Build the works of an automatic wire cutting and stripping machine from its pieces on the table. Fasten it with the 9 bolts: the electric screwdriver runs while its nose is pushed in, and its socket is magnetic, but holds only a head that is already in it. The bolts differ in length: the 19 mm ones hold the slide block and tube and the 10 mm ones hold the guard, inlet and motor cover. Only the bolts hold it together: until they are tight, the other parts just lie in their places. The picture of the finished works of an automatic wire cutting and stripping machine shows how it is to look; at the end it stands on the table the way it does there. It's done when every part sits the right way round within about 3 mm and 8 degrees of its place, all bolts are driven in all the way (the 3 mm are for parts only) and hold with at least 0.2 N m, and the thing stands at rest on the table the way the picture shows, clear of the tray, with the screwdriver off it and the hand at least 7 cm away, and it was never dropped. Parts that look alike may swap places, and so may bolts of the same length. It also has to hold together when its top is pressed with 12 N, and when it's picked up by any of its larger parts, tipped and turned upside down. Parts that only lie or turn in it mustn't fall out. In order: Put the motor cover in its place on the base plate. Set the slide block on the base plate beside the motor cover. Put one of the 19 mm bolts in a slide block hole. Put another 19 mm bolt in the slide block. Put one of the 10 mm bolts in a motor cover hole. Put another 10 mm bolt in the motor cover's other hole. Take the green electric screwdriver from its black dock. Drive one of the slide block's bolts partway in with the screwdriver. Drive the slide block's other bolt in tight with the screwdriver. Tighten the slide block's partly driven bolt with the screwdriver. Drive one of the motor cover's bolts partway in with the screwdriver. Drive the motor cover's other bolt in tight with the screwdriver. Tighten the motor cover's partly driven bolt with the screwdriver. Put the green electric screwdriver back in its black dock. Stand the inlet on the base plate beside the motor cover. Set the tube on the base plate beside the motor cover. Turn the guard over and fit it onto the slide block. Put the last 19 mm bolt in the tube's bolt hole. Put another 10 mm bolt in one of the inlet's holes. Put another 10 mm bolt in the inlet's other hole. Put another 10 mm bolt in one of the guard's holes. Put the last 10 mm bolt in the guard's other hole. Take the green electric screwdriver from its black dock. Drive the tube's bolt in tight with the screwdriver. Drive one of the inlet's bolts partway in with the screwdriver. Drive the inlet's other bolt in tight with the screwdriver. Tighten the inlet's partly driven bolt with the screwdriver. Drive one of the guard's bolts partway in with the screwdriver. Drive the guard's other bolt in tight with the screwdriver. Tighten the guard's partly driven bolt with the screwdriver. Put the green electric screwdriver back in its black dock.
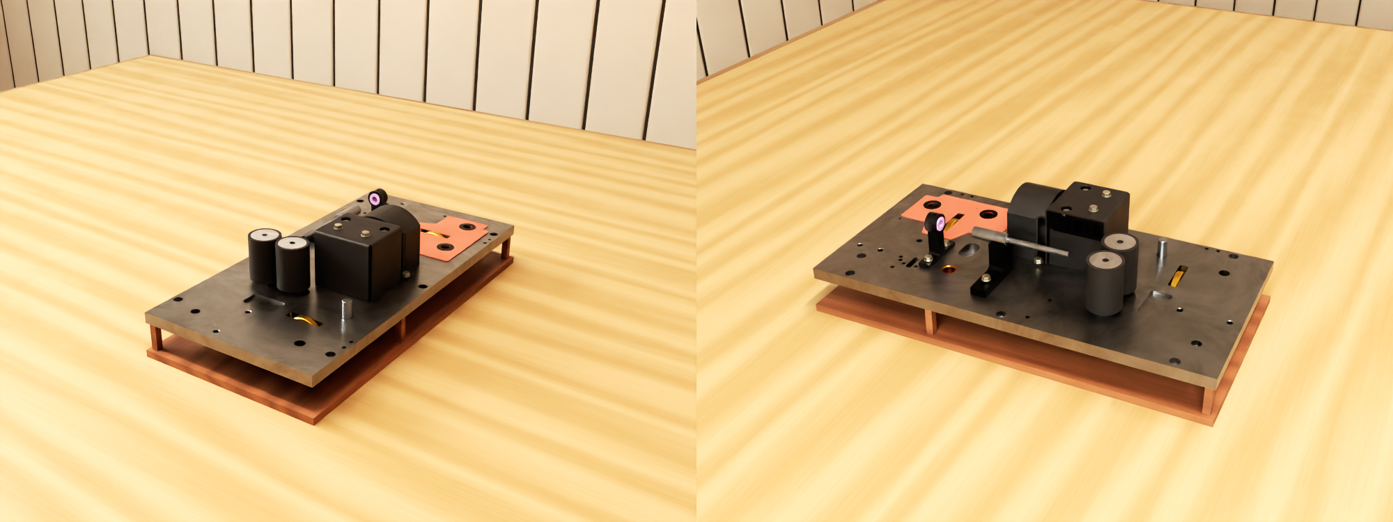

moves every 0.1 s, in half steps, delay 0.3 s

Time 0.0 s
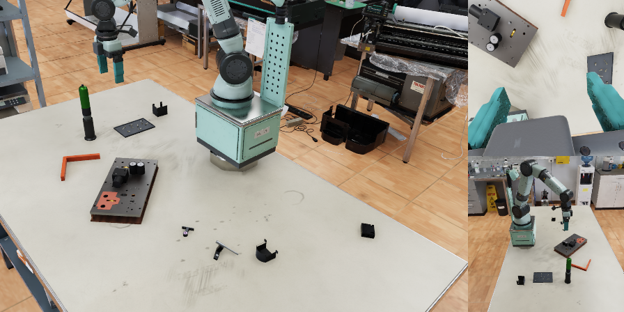C533 R405649596500600500432500574094e476553609

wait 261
R499502496
R500504485498500499500
R499508468497500497500
R500512448495502494500
R503518430496502492500
R506522414495502490500
R508526402493502489500
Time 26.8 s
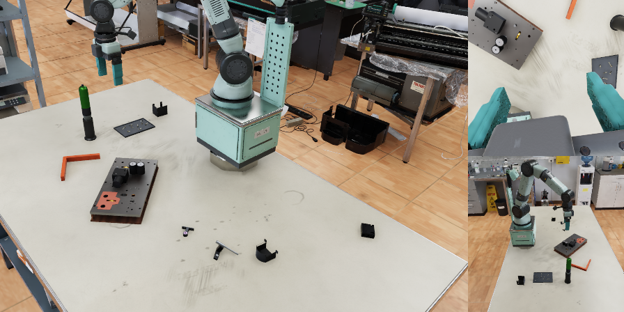C533 R405650591502600498433502574094e475553608

R513528399495502490500
R519528401495502488497
R522526404495502488500
R524528403497502489496
R529528407499502489500
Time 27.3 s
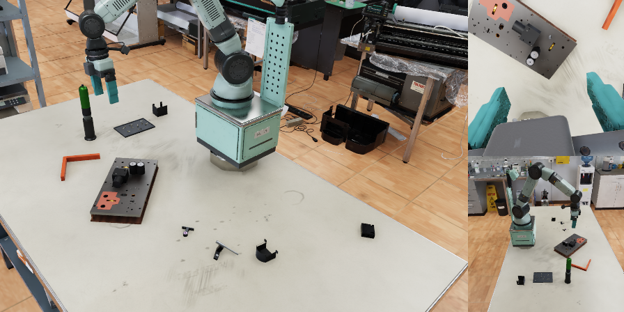C533 R407657567510599494435511575094e467558601

R536528404500502487500
R540528408500502487500
R543528411502502488500
R548528414502502488500
R554530414504502487503
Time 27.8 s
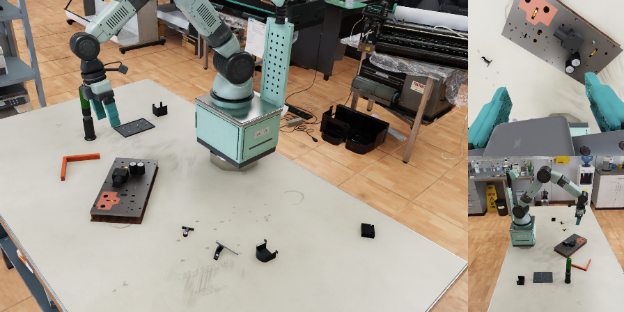C533 R415664541522597493438520576090e459565589

R555532419504502487500
R558532422506500489494
R561532425506500489500
R565532428506500489500
R568534429507502490500
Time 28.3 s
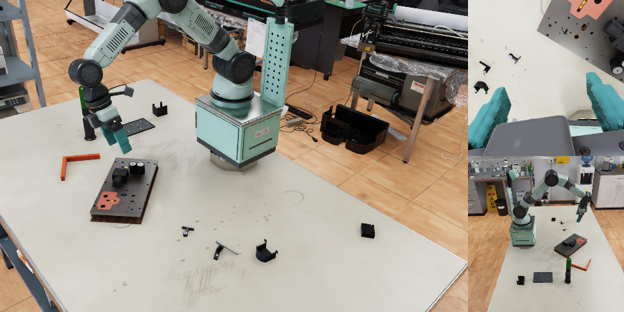C533 R428672519533594496442524578093e456574575

R569534434509502490500
R571534434509500490500
R574536437509500490500
R574536444509500492503
R579536447511500493500
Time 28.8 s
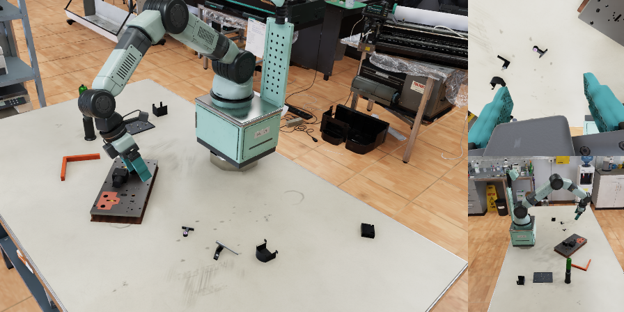C533 R446681500542591503445523580087e458585560

R581536450511500493500
R581538454511498493494
R585538456513498493500
R587536458513500493493
R588536461513500493500
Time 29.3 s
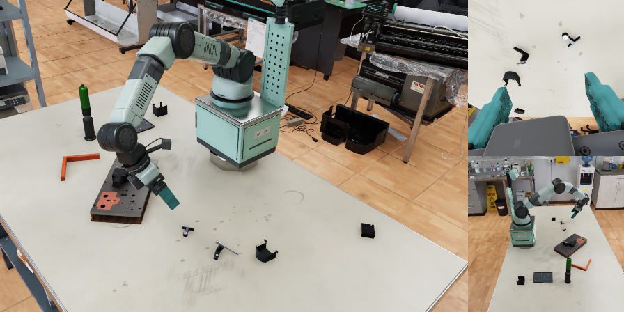C533 R467691485548587511446519582090e463598546

R585536464512498495500
R588538467514498496500
R586536473513500498500
R591536476513498498500
R591538478513498498503
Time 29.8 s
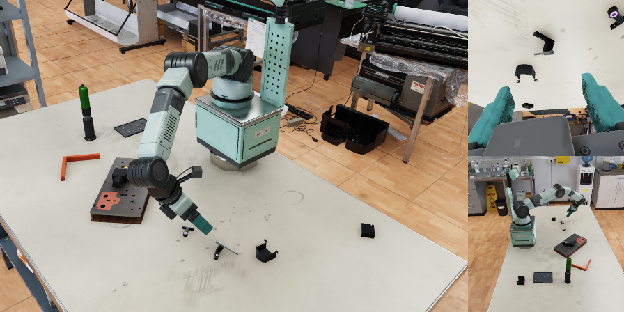C533 R491700474552582523445512583083e474614533

R584540485513498498500
R575542494511498499500
R568548505507500498495
R553546510504500499500
R538542514
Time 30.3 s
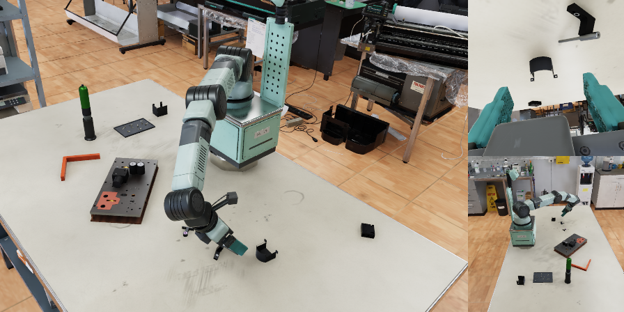C533 R514711469553578534444502583086e489634525

R525534514500500500505
R514520509
R507510504
R503504503
hold
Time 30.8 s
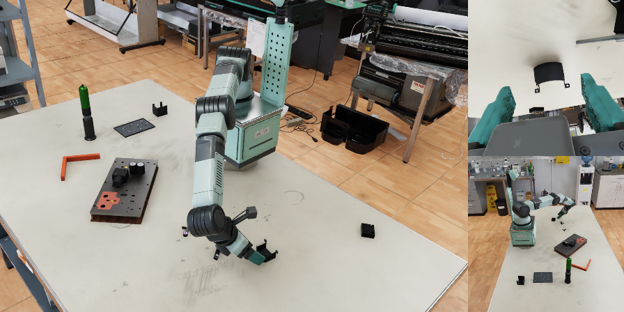C533 R525721472553576536444500583081e495642524

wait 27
R500500500500500500503
R500502500
R502502501500500500496
R505502504
R506504506501500498494
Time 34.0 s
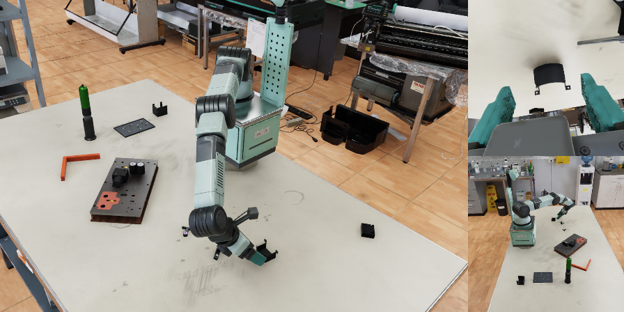C533 R526722472553577536444500583081e496641524

R506506508
R506506508500500500497
R508504509
R508504507500500500497
R506504506
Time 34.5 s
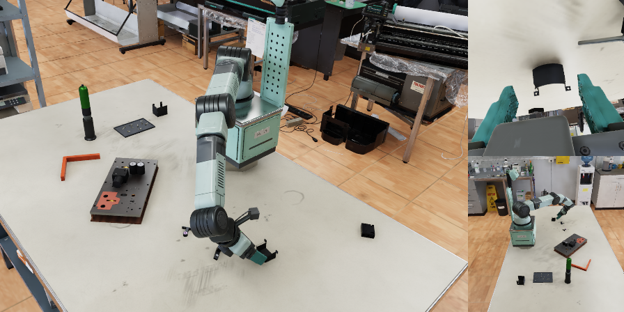C533 R527723473554576536444500583074e495640524

R505506506500500500497
R505508506
R507508504500500500496
R507508504
R505510504500500500497
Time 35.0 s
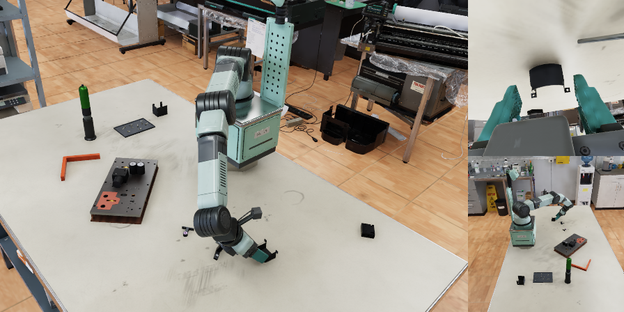C533 R529725475554576536444500583065e496638524

R505510504
R507508504
R507508504
R505508504
R505508504
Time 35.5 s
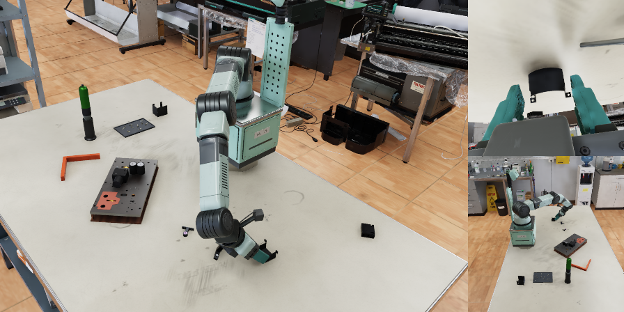C533 R530727476554576536444500583058e496639524

R505508504500500500503
R507508504
R507508504
R505508504500498500496
R503506503
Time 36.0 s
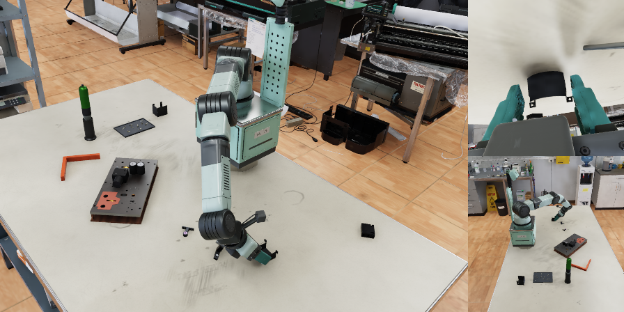C533 R532729477554576536444500583058e497639524

R501502503500500500500
hold
hold
R501500498
hold
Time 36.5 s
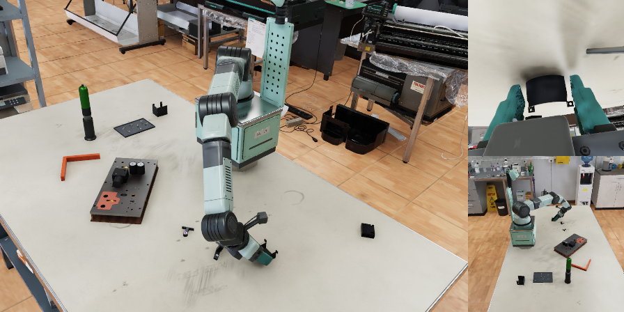C533 R533731478554576537443500582057e497640524

hold
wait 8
R500500500500500500478
hold
hold
hold
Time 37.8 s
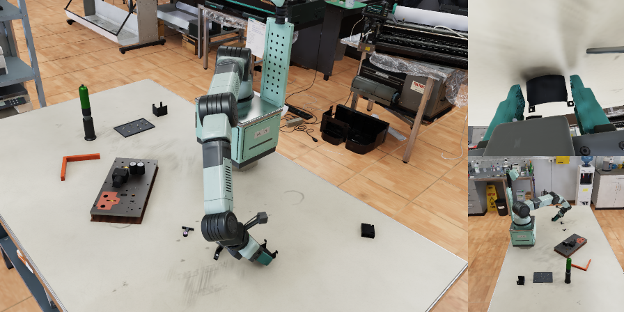C533 R533731478554576537444500583057e497640524

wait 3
R500498500
R500494500
R500482500
R500468500
R500456500
R500448500
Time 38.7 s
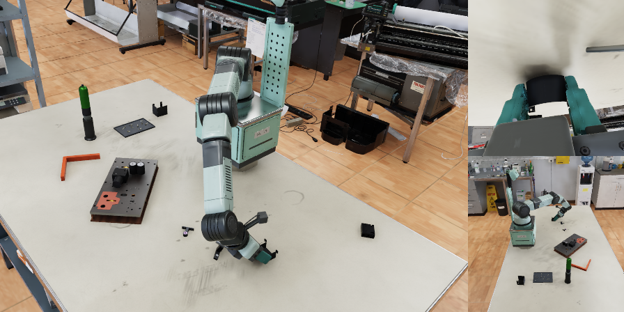C533 R533730478554576537444500583046e497639524

R500454500
R500468500
R499484502
hold
hold
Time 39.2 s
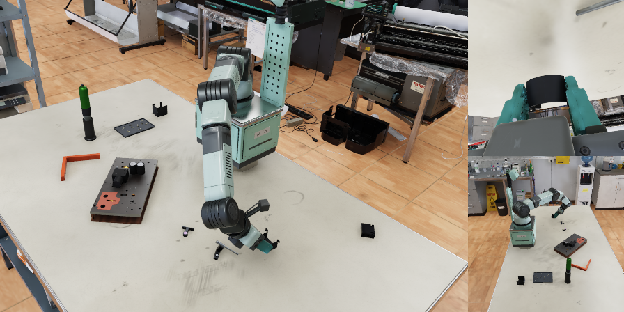C533 R533719478554576536444500583046e496629524

hold
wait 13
R492496500496500499500
R480494498492500498500
R461488498487498494500
R443484501482496492500
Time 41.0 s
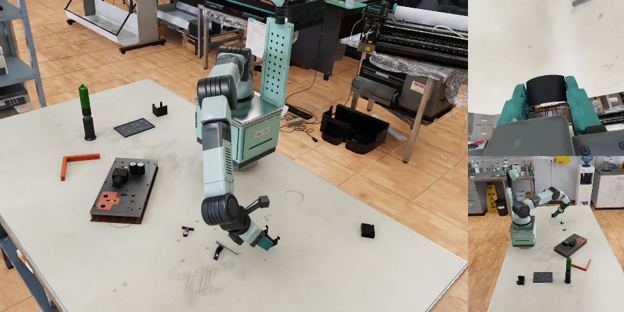C533 R533717478554576537444500583046e496627525

R424476501473498492500
R413472504468498490500
R404470505463496491500
R403470507464494495500
R402470513463494497500
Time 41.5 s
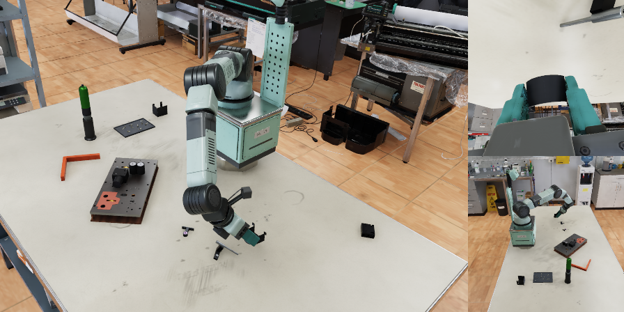C533 R521714478557578526443515580046e485619528

R404472518463496499500
R405474522462496501500
R404474526461494503500
R409474530463494505500
R408474534463494509500
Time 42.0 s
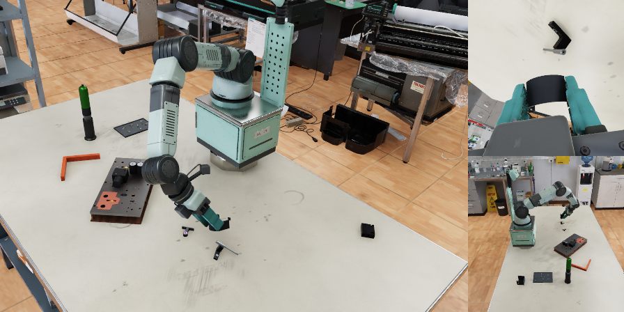C533 R496706481561580501441544568046e464605542

R408476538463496511500
R410480541462496513500
R413482544464494516500
R414482548465494518500
R416484553466496523500
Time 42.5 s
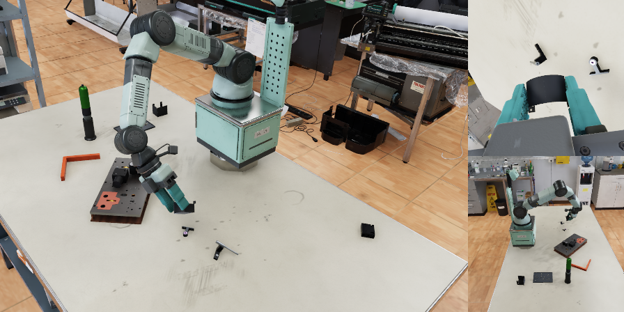C533 R470699490556579476434560546046e446596562

R419486556465496525500
R418488562466496527500
R420490567470496530500
R424492568471496533500
R425492571472496535500
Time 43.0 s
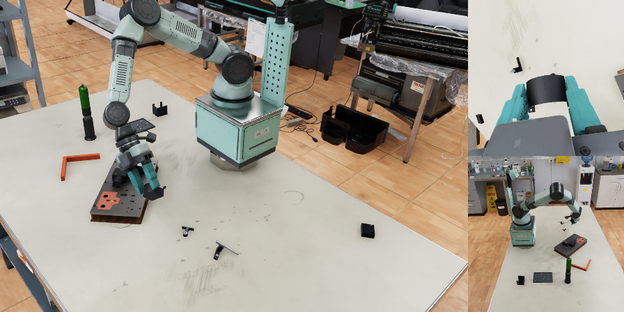C533 R448695503542577452421557522046e433592589

R427492578475498538500
R436494578477498539500
R440500578482498538500
R447504574484498537500
R457512562488500532500
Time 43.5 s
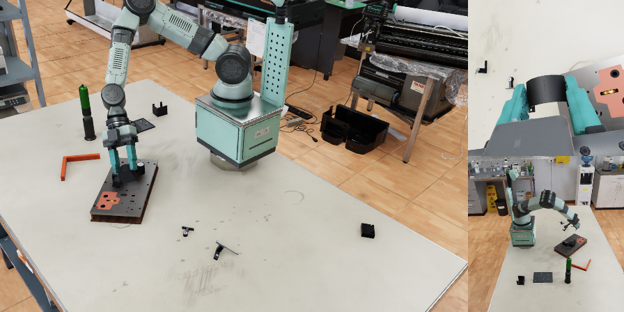C533 R427692522521572433406533507046e427595621

R469522547490502524500
R481532526495500515500
R491536514
R496530505501500503500
R500520500
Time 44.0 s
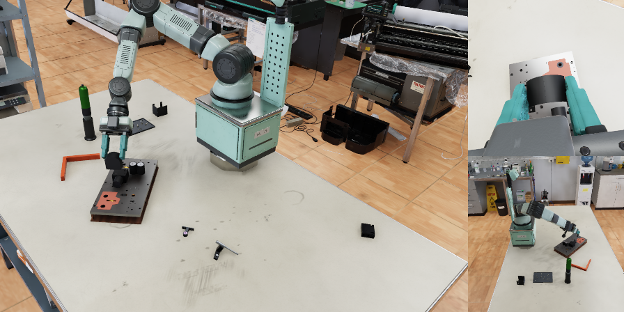C533 R414694540500565424400504504046e428605647

R500512500
hold
hold
hold
hold
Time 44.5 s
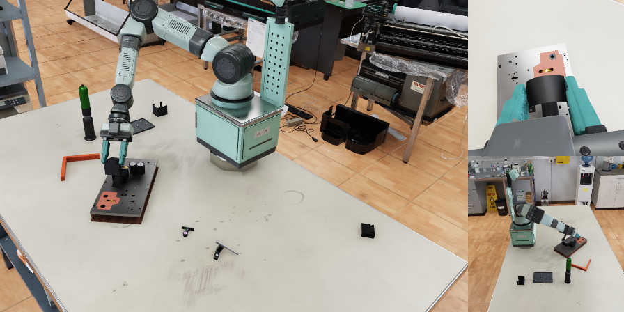C533 R413701542497565424400500503046e427611648

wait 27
R504504501
R505510504
R506518506
R508522507
R507520504
R503518503
